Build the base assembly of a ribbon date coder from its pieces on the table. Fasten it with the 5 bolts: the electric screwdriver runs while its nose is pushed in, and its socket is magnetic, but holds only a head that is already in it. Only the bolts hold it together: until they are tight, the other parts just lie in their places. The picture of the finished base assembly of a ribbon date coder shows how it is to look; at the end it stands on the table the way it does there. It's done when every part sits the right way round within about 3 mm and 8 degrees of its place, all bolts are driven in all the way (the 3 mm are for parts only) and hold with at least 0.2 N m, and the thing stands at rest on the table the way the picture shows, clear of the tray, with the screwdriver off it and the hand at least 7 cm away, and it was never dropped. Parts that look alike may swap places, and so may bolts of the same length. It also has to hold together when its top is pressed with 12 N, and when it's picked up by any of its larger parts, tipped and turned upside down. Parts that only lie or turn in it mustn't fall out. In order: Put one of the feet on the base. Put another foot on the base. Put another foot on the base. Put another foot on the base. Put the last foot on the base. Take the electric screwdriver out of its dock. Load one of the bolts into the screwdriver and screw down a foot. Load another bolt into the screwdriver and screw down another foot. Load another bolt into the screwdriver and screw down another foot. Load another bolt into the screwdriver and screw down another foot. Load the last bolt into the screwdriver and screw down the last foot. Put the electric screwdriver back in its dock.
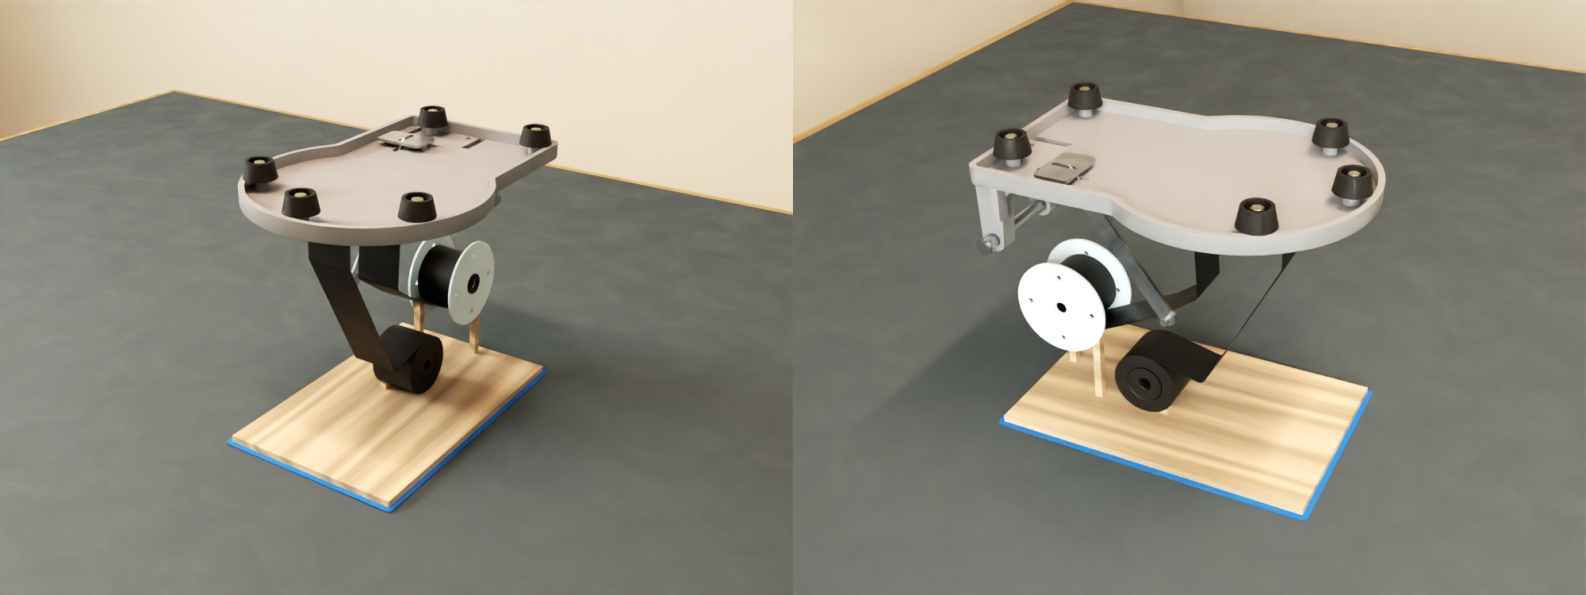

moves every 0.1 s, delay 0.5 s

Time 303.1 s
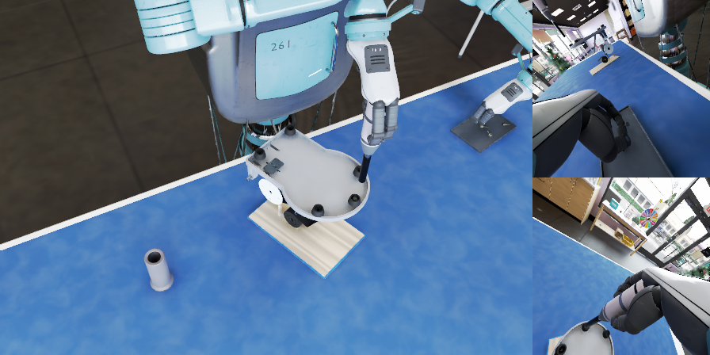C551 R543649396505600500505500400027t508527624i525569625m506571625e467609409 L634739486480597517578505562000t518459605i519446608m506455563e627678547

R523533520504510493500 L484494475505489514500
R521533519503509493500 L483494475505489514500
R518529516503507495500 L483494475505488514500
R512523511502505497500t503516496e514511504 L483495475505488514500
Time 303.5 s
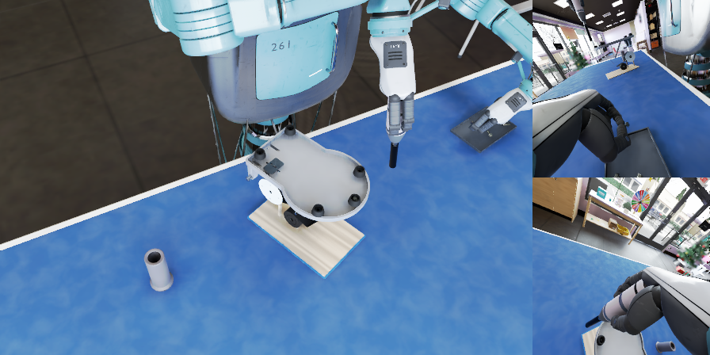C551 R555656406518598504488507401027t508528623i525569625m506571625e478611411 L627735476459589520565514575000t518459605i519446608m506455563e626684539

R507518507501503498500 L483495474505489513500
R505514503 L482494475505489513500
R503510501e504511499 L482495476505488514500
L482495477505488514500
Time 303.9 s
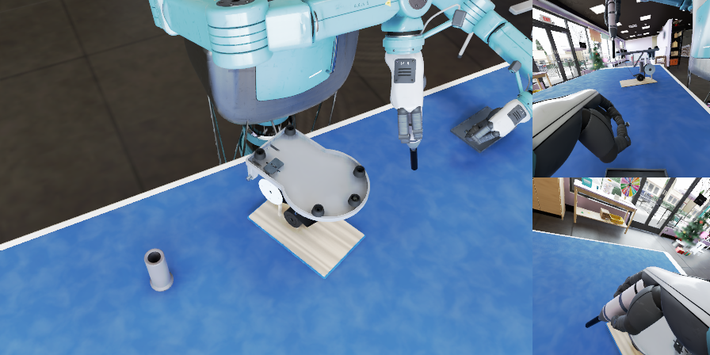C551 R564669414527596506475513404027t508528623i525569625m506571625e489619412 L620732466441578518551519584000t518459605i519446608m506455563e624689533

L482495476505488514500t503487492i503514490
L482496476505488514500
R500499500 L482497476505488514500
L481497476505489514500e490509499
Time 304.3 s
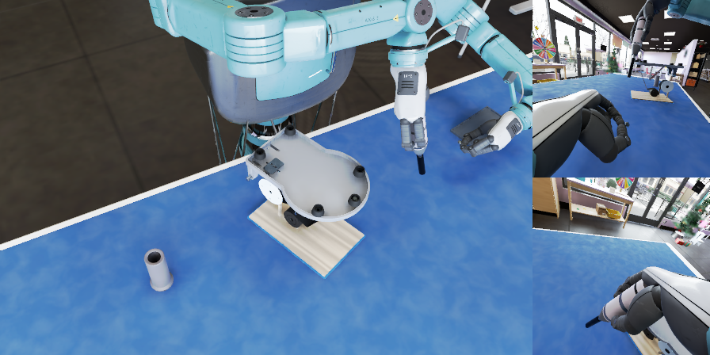C551 R570679418532594507470517406027t508528623i525569625m506571625e494624414 L611729454422561512530519594000t518459605i519446608m506455563e620693529

L480496476505489514500
L479497476506488514500
L480497477505488513500
L482497479504490511500
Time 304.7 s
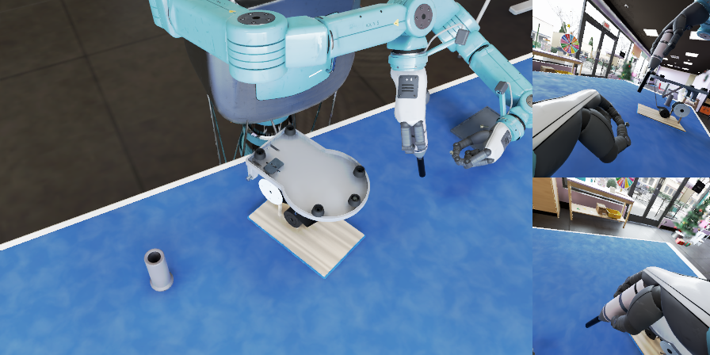C551 R570680418532594507470517406027t508528623i525569625m506571625e495626413 L603726443410543502509515598000t518459605i519446608m506455563e616698527

L483496483503492509500
L484495488502495506500
L486495492501497503500
L487495495
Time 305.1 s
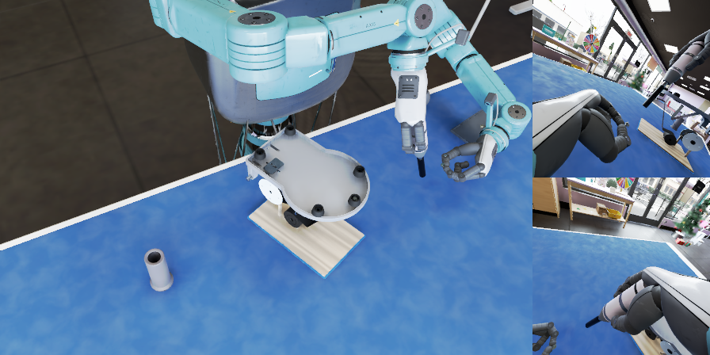C551 R570680418532594507470517406027t508528623i525569625m506571625e495626413 L594724433404524489491507599000t518459605i519446608m506455563e611703526

L490495498
L495496499
L499499500
hold
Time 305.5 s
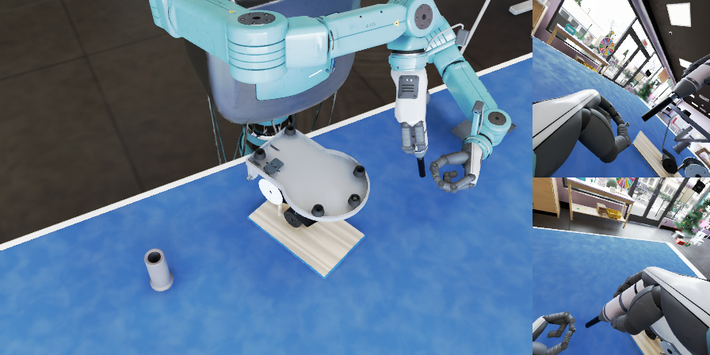C551 R570681418532594507470517406027t508528623i525569625m506571625e495626413 L587722425403512479479499598000t518459605i519446608m506455563e606706526

hold
hold
hold
hold
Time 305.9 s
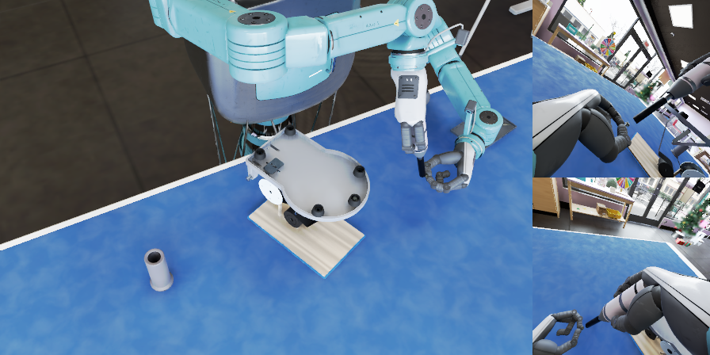C551 R570680418532594507470517406027t508528623i525569625m506571625e495626413 L583720424403511478478499597000t518459605i519446608m506455563e605707527

hold
Ri499492498 Li503514489
hold
hold
Ri498493498
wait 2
Rm501491497
hold
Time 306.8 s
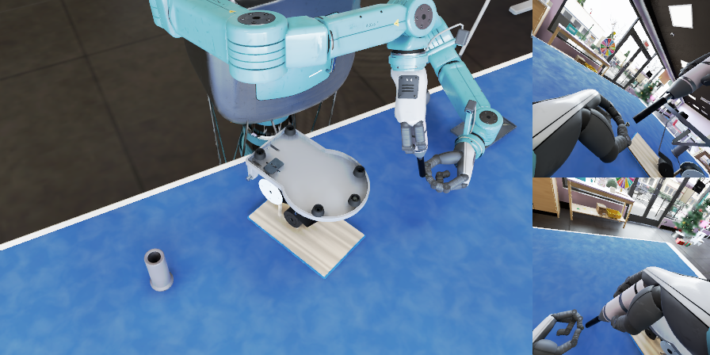C551 R570680418532594507470517406027t508528623i525568625m506571625e495626413 L582720423403511478478499597000t519459605i519446608m506455563e605707527

hold
hold
hold
hold
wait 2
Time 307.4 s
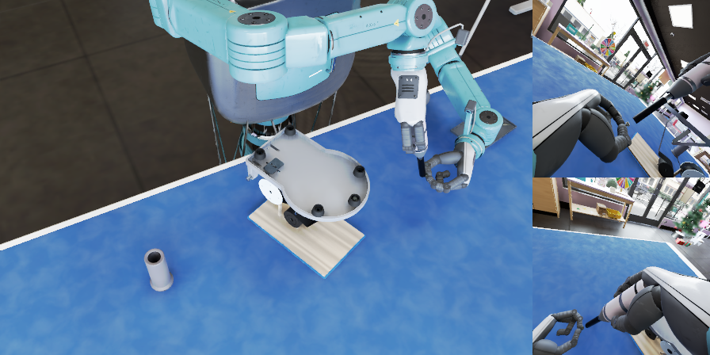C551 R570680418532594507470517406027t508527623i524568625m507571625e495626413 L582720423403511478478499597000t519459605i519446608m506455563e605707527

hold
Lt502487493
hold
Rm499491497
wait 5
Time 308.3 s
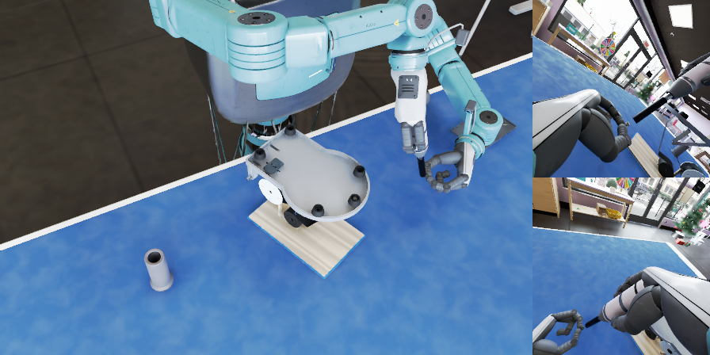C551 R570680418532594507470517406027t508527623i525568625m507571625e495626413 L583720423403511478478499597000t519459606i519446608m506455563e605707527

L498499499500500501500
L495499498500500502500
L494498498500500503500
L494498498500500504500
L496496499
Rt504516496 L498496499
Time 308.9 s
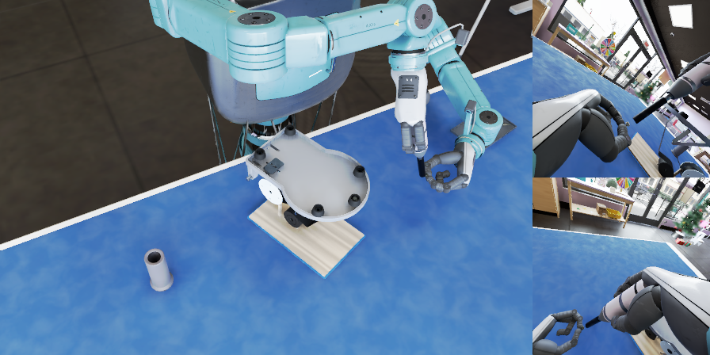C551 R570680418532594507470517406027t508527623i524568625m506571625e495626413 L582720423403511478478499597000t519459606i519446608m506455563e605707527

L498497498
L498500497
L499500497
L501499498
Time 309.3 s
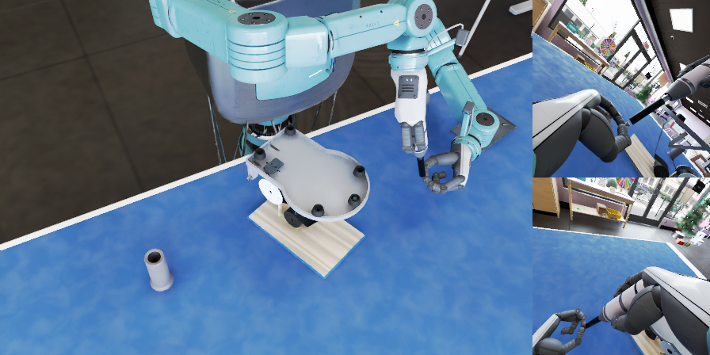C551 R570680418532594507470517406027t508527623i524568625m506571625e495626413 L580719423403507478478498597000t519459606i519446608m506455563e604708526

L502498501
L502498503
Rt503516496 L500499503
hold
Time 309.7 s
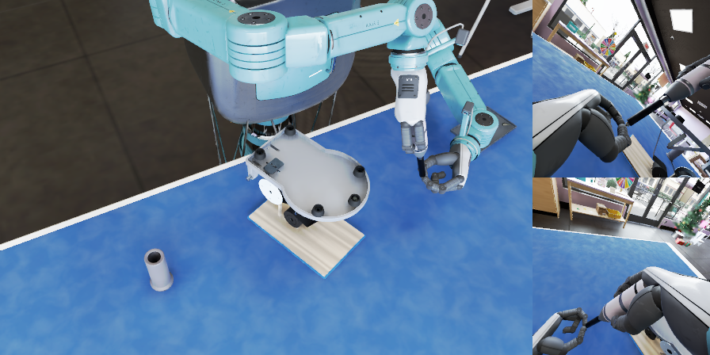C551 R570680418532594507470517406027t508528623i525569625m506571625e495626413 L579718422403507478478498597000t519459606i519446608m506455563e604708526

L498500499t502488493
L498500497
hold
L500499498
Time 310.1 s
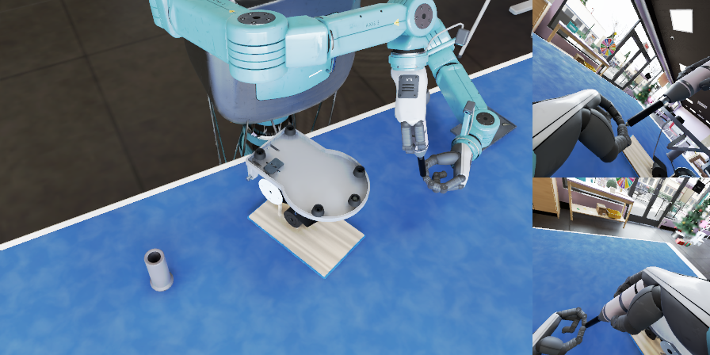C551 R570680418532594507470517406027t508527624i525569625m506571625e495626413 L580718422403507478478498597000t519459606i519446608m506455563e604708526

L502498500
L502498503
hold
L499499500
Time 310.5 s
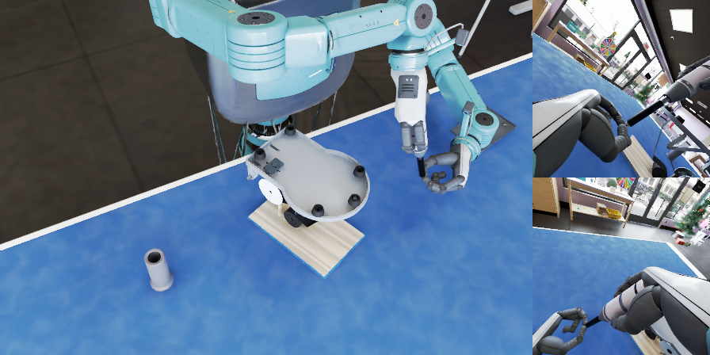C551 R570680418532594507470517406027t508528624i524569625m506571625e495626413 L580718422403507478478498597000t519459606i519446608m506455563e604708526

hold
hold
hold
hold
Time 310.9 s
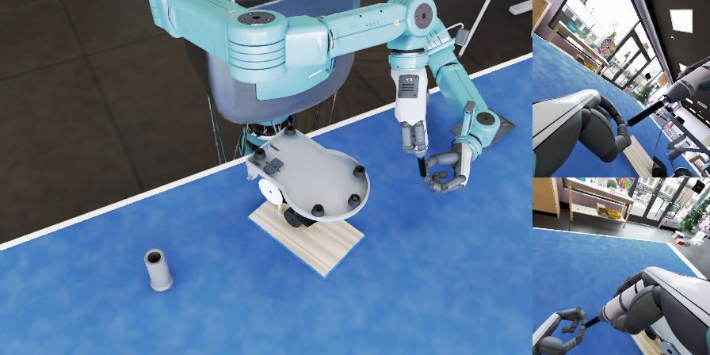C551 R570680418532594507470517406027t508527624i524569625m506570625e495625413 L580718422403507478478498597000t519459606i519446608m506455563e604708526

hold
hold
hold
hold
Li503515488
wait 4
Rt503516496
hold
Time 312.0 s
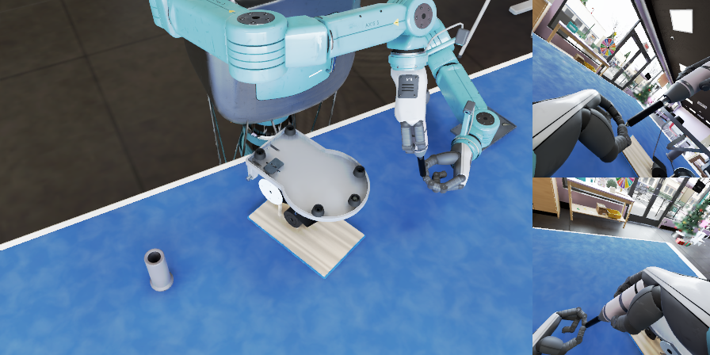C551 R570680418532594507470517406027t508528624i524569625m506571625e495625413 L580718422403507478478498597000t518459606i519446608m506455563e604708526

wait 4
Rm500491496 L499499499
L498498499
L498497499
L498496500
L498496500
L498496499
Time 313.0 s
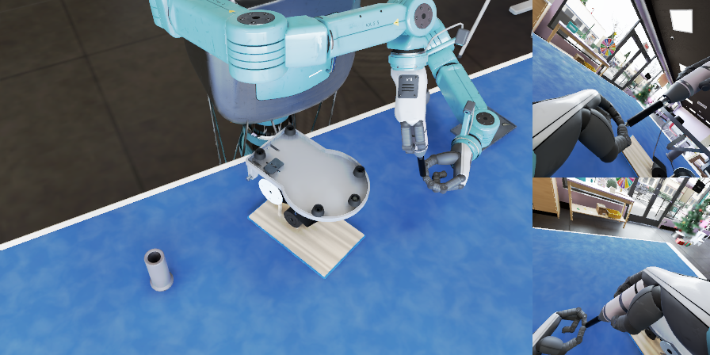C551 R570680418532594507470517406027t508528624i524569625m506571625e495625413 L580718422403506478478498597000t518459606i519446608m506455563e604708526

L499495499
L499495499
L499495499
L498496500
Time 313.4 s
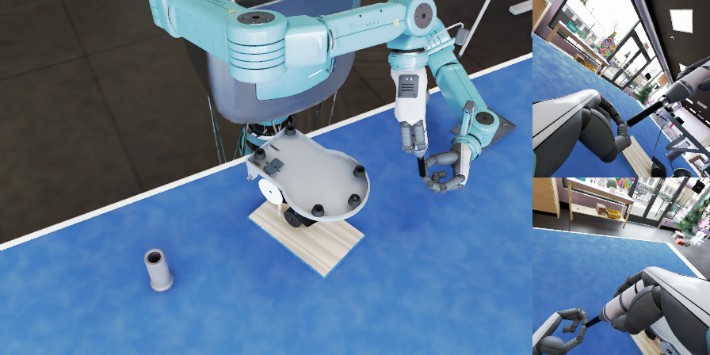C551 R570680418532594507470517406027t508528624i524569625m506571625e495625413 L579717422403506478478498597000t518459606i519446608m506455563e604708526

L498496500
L499497500
L500499500
L500501500i503514489
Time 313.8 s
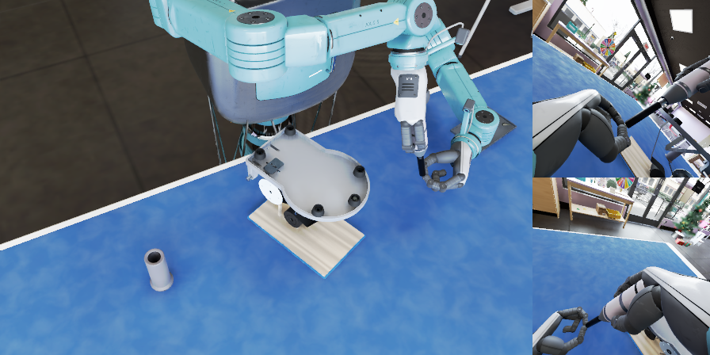C551 R570680418532594507470517406027t507528623i524568625m506571625e495625413 L579716421403506478478498597000t518459606i519446608m506455563e604707526

Rt505516496
Lt503487492
hold
L500499500
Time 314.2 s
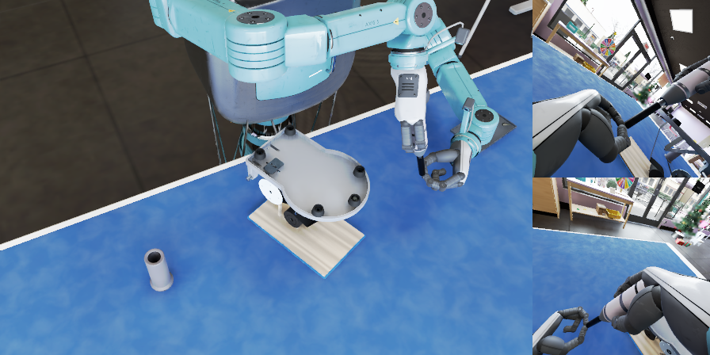C551 R570680418532594507470517406027t507528623i524568625m506571625e494625413 L579715421403507478478498597000t517459606i519446607m506455563e605707526

hold
hold
hold
hold
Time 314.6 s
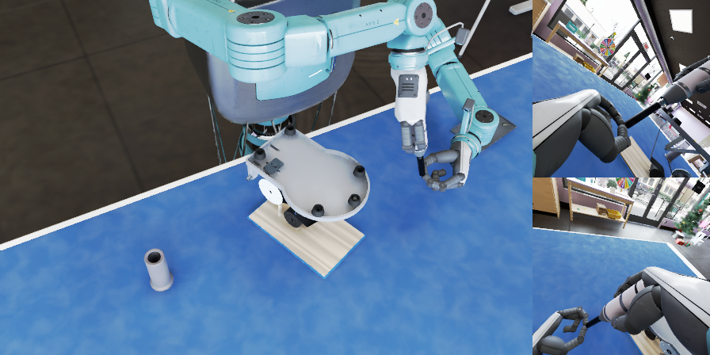C551 R570680418532594507470517406027t507528623i524568625m506571625e494625413 L579716421403506478478498597000t518459606i519446607m506455563e604707526

hold
Rm500491497
hold
hold
hold
Rt505516496
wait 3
Lt503488493i502512491
L499500500t501495498i501505497
L500500500t500501500i500499500
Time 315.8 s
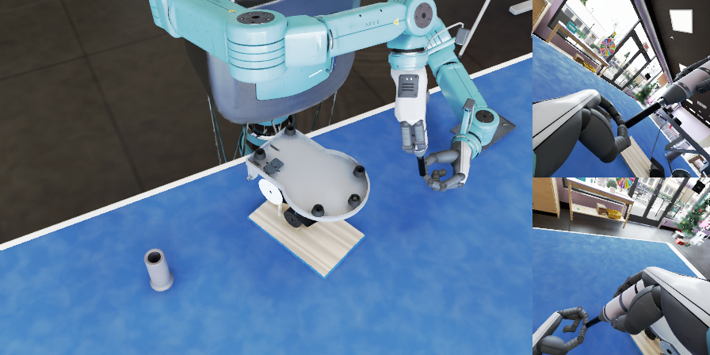C551 R570680418532594507470517406027t508528624i524568625m506571625e495625413 L579716422403506478478498597000t518459606i519446607m506455563e604707526

L502501500
L505501501t500502500i500498500
L510504502t500503500i500497500
L514506503t500505500i499495500m500500501
L512506503t500505500i499495500m500501505
Lm500502507
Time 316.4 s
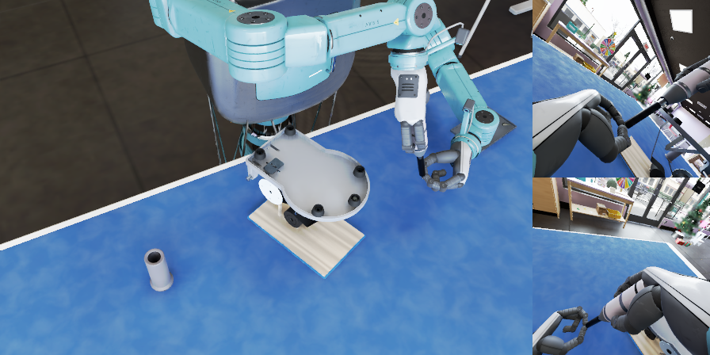C551 R570680418532594507470517406027t508528624i524569625m506571625e495625413 L579716422403506478478498597000t518460606i520446607m506455563e604708526

Rt503516496 Lm500502508
Lt500501500m500500506
hold
hold
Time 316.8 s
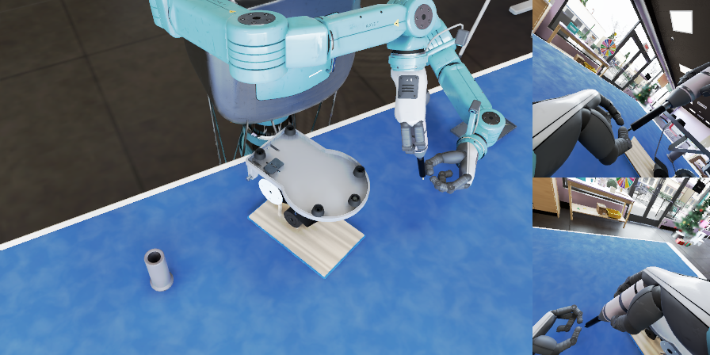C551 R570681418532594507470517406027t508527624i525569625m506571625e495626413 L583717422403506478478498597000t518463606i519443607m506455563e605707525

Lm500500501
hold
hold
hold
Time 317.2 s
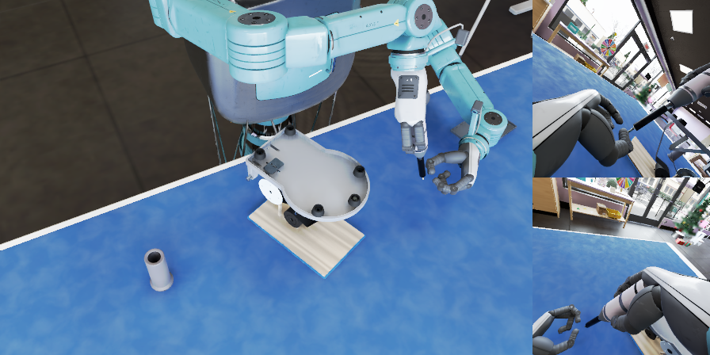C551 R570681418532594507470517406027t508528624i524569625m506571625e495626413 L584718422403507478478498597003t518466606i519439607m506457573e605707525

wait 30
Rm500491498
hold
hold
Rm500491497
Ri499493499
hold
hold
Ri499493498
hold
hold
hold
hold
hold
hold
hold
hold
hold
hold
hold
hold
R499493500 L504499498501499500500
R498484500500499501500 L511496494502498499500
R493472498498495502500 L518495494505495497500
R487462495496490504500 L523496498509491495500e519485512
R481458494495487506500t504516496 L524498504511488494500
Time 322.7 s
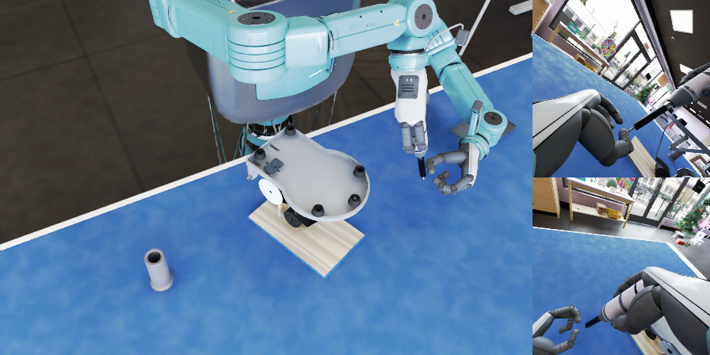C551 R570680418532594507470517406027t508528624i525568625m506571626e495626413 L584718422403507478478498597004t518467606i519439607m506456574e605707525

R477460494495485507500 L524500509512487493500
R476465493495484507500 L522501513512487493500
R476469493494483507500 L522501514512487493500
R476472494494484508500e474483498 L520502515512487493500
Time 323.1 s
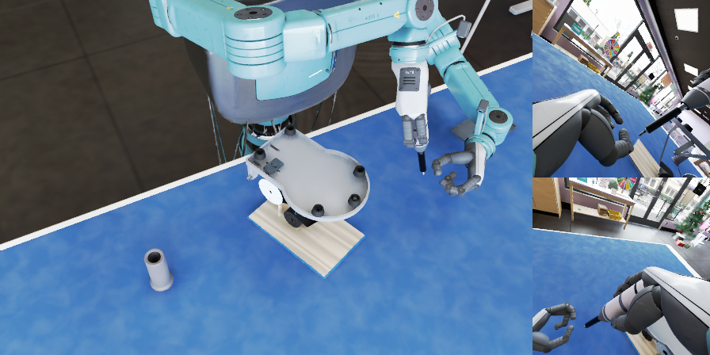C551 R569675418531595507472516405027t508528624i525568625m506571626e493623413 L589717420404509475474495596004t518467606i519439607m506456574e607705525

R477474494494484508500 L519502516512486493500
R479479494495485507500 L518503517512487493500
R481485494495487506500 L518502517512487493500
R485492495496490505500 L518503518513487493500
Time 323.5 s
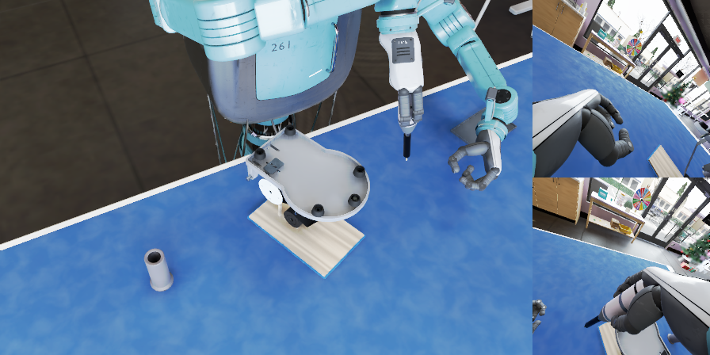C551 R560658415520598505492507401027t508527624i525568625m506571626e483613412 L599717423411524461456482588004t518467606i519439607m506456574e617696535

R489498496498493504500 L519503520513487493500
R494501498499496502500 L519503520512486493500
L517504520512486493500
L517504520512487493500
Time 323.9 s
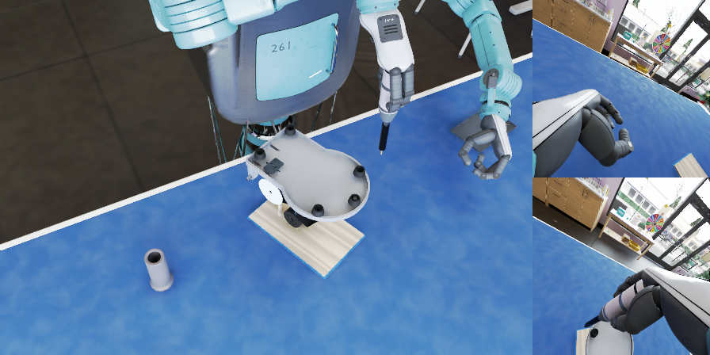C551 R551649413510599501513499401027t508527624i525568625m506571625e473608411 L607719428422539451440475576004t518467606i519439607m506456574e627682543

R500499500500500500500 L517503520512487493500
L517503521512487493500
L516505521513487493500
L515506522513487493500
